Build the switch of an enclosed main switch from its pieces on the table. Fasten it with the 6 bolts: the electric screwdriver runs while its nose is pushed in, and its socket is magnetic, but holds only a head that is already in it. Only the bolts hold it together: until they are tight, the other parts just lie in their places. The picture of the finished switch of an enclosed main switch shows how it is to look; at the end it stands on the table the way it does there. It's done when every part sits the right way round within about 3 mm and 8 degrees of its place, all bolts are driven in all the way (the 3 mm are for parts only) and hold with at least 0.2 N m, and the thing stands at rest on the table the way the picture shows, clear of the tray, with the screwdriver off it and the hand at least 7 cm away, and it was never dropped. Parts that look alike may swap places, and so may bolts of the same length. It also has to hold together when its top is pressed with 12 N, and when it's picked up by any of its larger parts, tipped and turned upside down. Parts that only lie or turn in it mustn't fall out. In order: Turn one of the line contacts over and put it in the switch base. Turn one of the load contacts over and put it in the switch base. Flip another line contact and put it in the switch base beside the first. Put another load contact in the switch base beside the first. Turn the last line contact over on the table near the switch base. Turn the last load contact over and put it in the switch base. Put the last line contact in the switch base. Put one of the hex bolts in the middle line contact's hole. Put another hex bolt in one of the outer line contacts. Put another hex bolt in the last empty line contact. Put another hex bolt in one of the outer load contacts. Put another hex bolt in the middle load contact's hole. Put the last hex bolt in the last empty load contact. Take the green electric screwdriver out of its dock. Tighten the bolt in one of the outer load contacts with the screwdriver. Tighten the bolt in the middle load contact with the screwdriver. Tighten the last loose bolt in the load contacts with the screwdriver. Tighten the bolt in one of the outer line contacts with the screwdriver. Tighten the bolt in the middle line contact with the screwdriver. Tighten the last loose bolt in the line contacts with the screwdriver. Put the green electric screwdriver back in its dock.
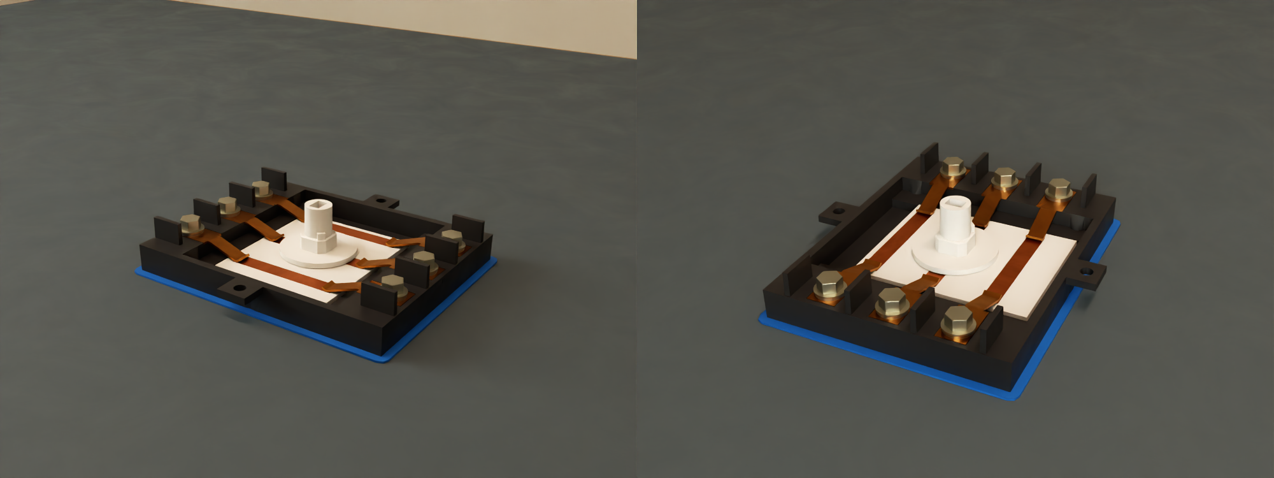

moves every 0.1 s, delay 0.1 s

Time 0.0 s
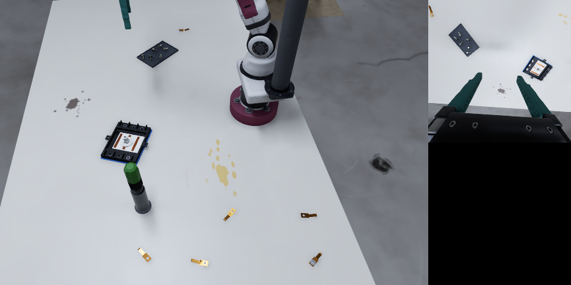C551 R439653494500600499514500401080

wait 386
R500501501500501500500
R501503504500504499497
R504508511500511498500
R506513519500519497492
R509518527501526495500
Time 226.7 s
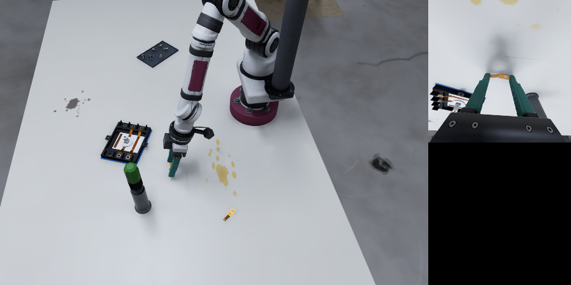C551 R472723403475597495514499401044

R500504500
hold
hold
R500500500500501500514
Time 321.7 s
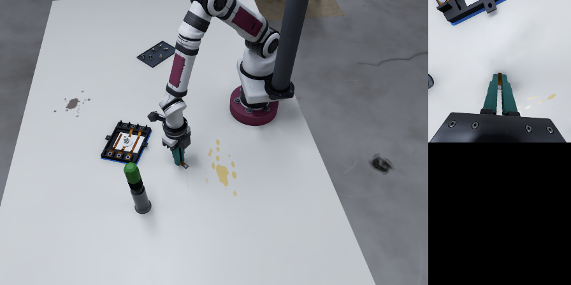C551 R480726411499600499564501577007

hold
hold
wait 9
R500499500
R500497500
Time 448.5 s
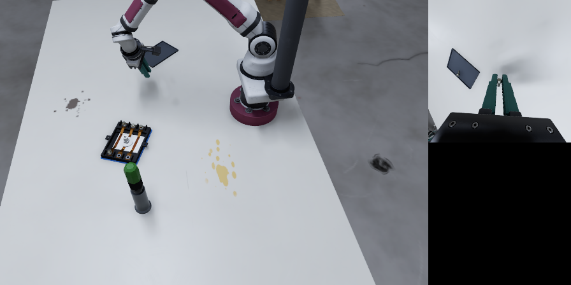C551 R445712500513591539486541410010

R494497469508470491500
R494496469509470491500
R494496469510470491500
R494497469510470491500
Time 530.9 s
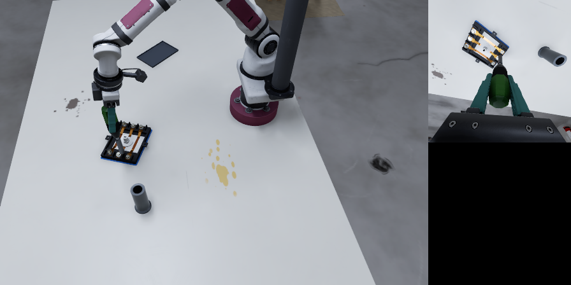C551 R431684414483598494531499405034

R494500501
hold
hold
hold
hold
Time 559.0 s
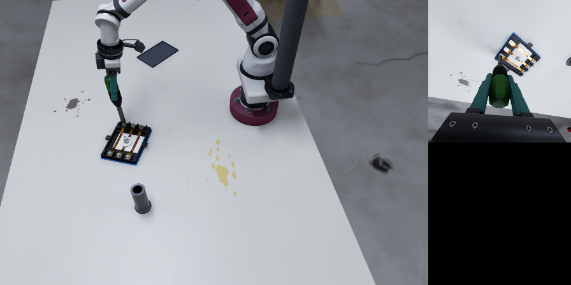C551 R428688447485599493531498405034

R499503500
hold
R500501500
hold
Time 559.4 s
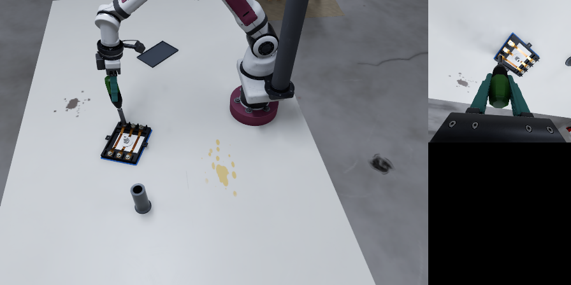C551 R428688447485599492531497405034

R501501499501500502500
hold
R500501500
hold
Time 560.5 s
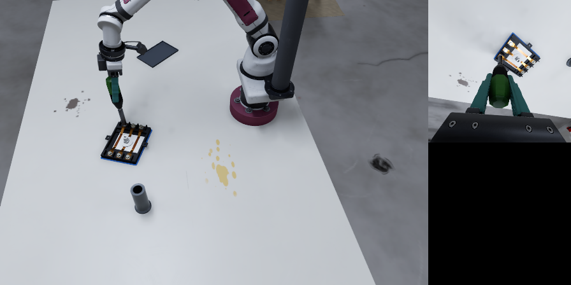C551 R429689447483598493531498405034

R500504500
R500504500
R500504500
R500504500
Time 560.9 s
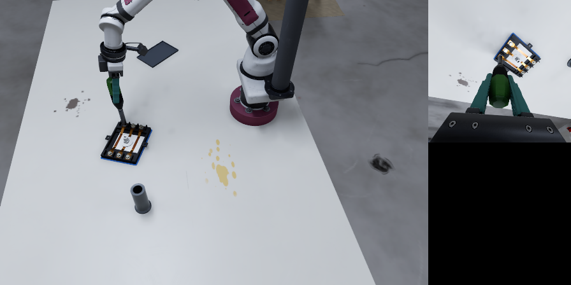C551 R429689446483598493531499405034

hold
R500504500
hold
R500504500
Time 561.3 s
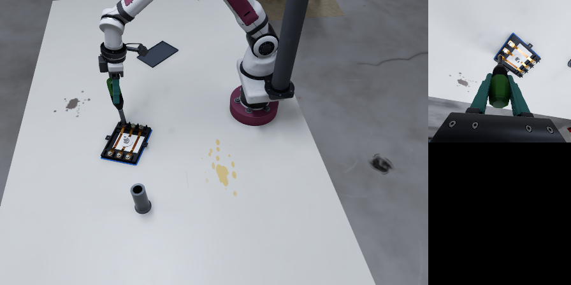C551 R429690446483598493531499405034

R500504501
R500504501
hold
R500504500
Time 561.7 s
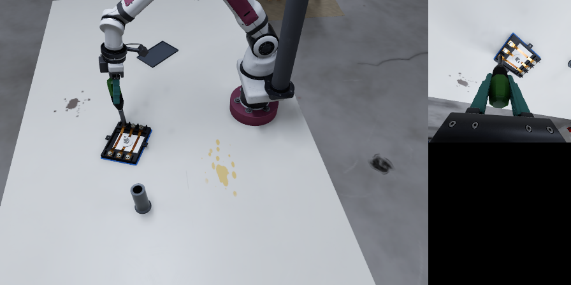C551 R429690446483598493531499405034

hold
R500504501
R500504501
R500504500
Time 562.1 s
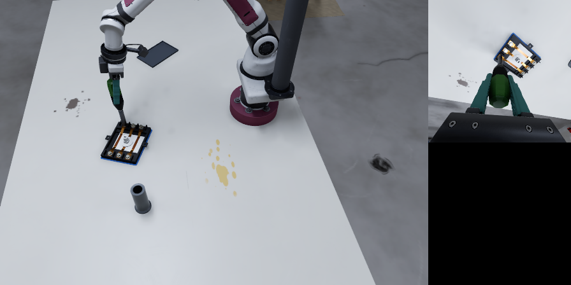C551 R429690446483598493531499405034

hold
hold
hold
hold
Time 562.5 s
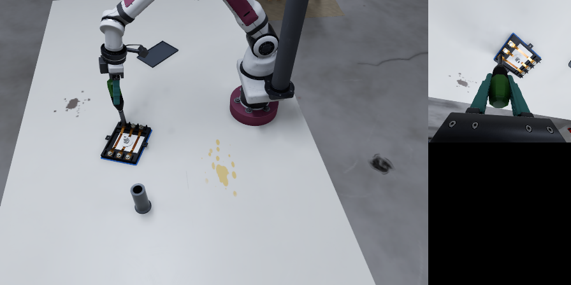C551 R429690446483598494531499405034

hold
hold
R500503501
hold
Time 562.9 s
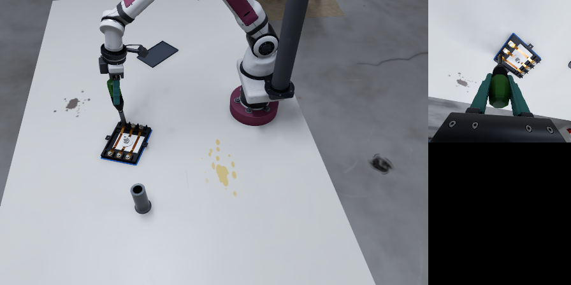C551 R429691446483598494531499405034

hold
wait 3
R500502500
R500501500
R500497501
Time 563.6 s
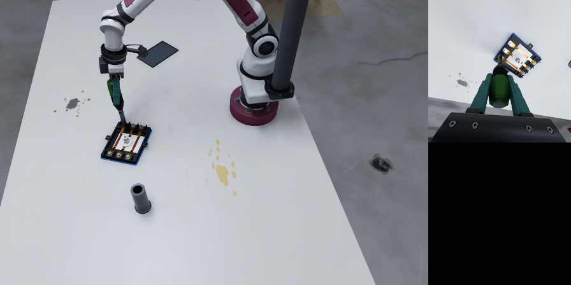C551 R429690446483598494531499405034

R501493501
R502489500
R504483499
R511486497
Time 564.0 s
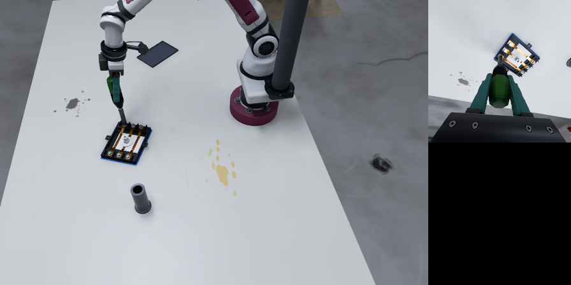C551 R430686446482598494531499405034

R518493495
R518498496
R512499497
hold
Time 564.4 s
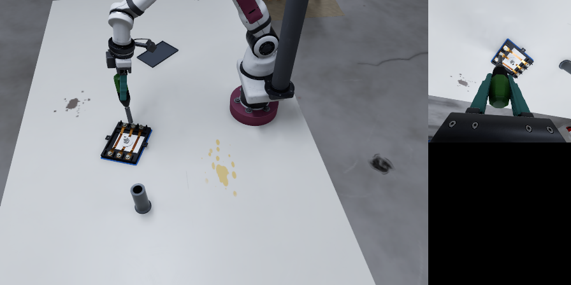C551 R437685444482598494531499405034

R502499500
hold
R500499500
hold
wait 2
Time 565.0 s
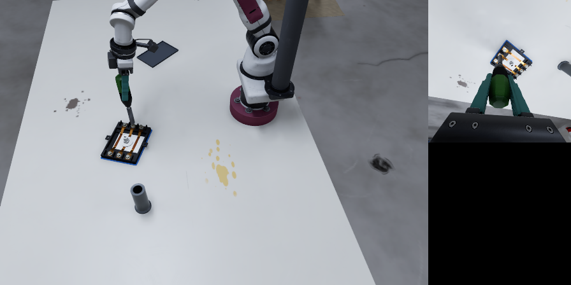C551 R437685444483598494531499405034

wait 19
R500500500
R500502500
R500503500
R500504500
R500504500
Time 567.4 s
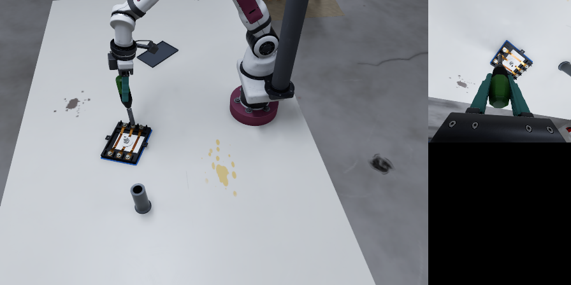C551 R437686444483598494531499405034

R500503500
R500502500
R500503500
R500504500
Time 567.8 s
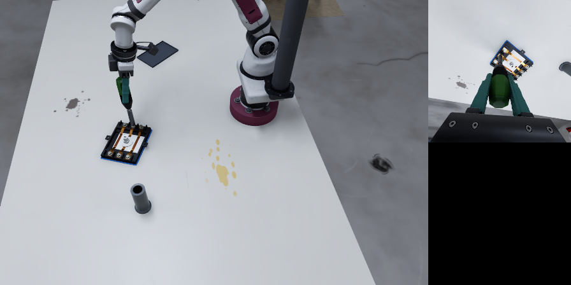C551 R437687444483598494531499405034

hold
R500503500
hold
hold
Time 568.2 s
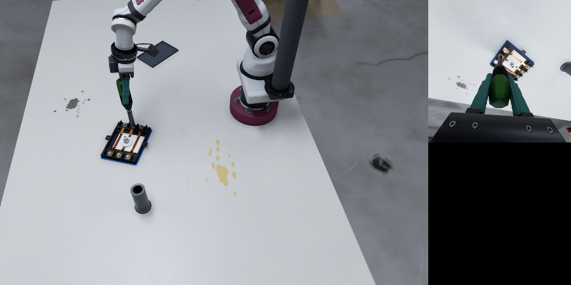C551 R437688444482598494531500405034

R501501500
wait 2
R500501500
R500502500
hold
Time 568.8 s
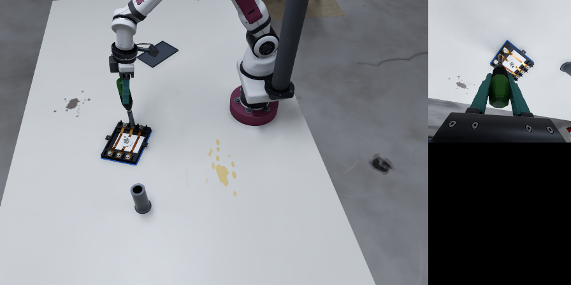C551 R437688444482598494531500405034

R500501500500500500500
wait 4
R500502500
R500503500
R500504500
hold
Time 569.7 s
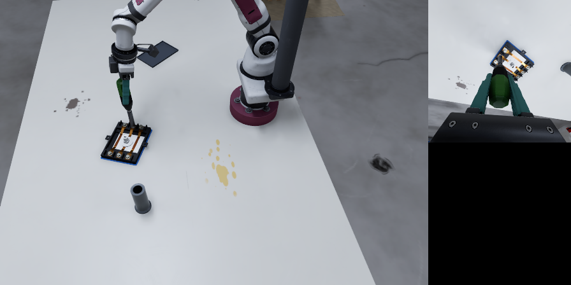C551 R437689444482598494531500405034

R499503500
R499504500
hold
R500504500
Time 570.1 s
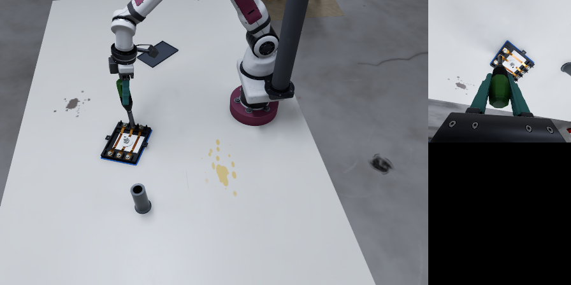C551 R437689444482598494531499405034

hold
R500504500
hold
R500504500
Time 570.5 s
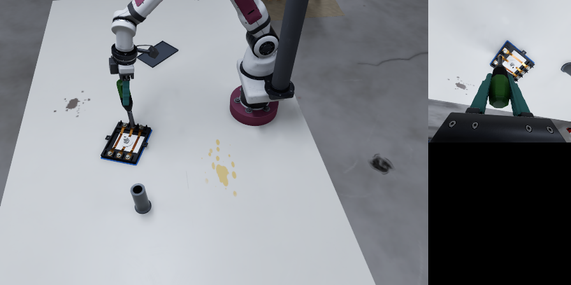C551 R437690444482598494531499405034

hold
R500504500
hold
R500504501
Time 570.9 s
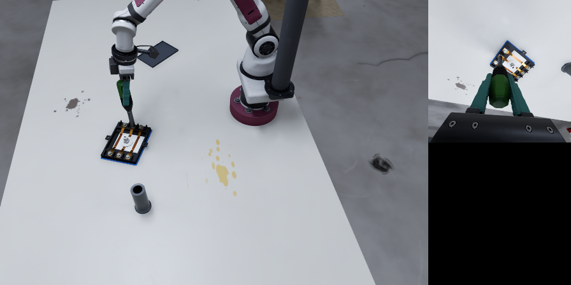C551 R437690444482598494531500405034

hold
R500504500
R500504500
hold
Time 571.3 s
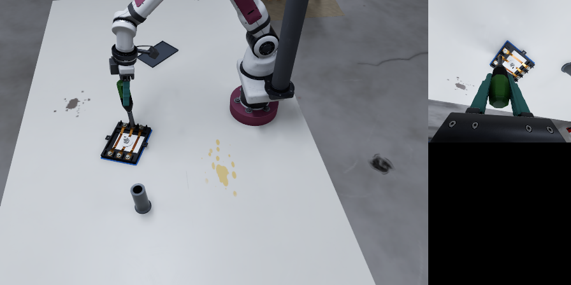C551 R437690444482598494531499405034

hold
hold
hold
R500504500
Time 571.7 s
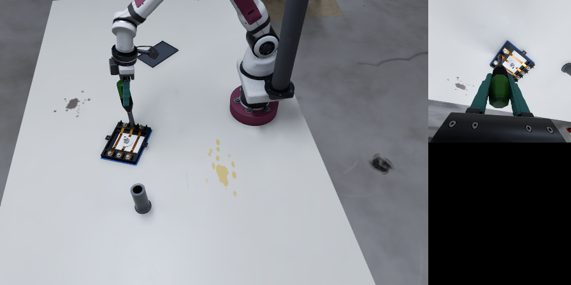C551 R437690444482598494531499405034

hold
hold
hold
hold
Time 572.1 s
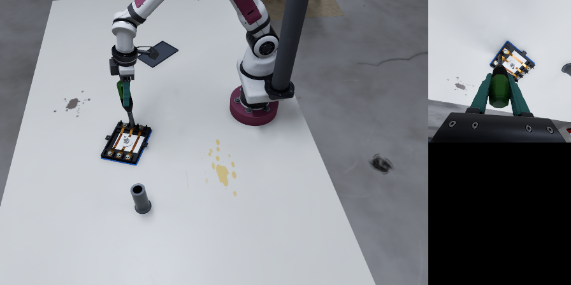C551 R437691444482598494532499405034

hold
hold
hold
hold
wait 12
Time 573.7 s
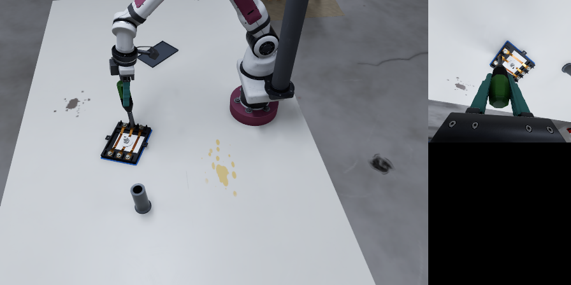C551 R437691444482598494531500405034

hold
hold
hold
hold
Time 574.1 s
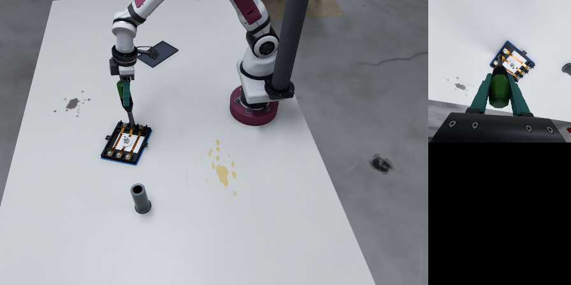C551 R437691444482598494531500405034

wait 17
R500501500
R500500501
R499496501
R500492500
R501488500
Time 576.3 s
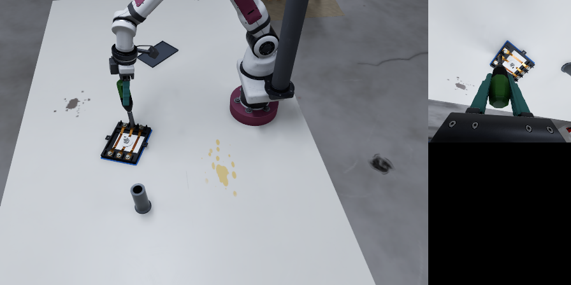C551 R437689445482598493531499405034

R504484499
R511488498
R518493496
R516497496
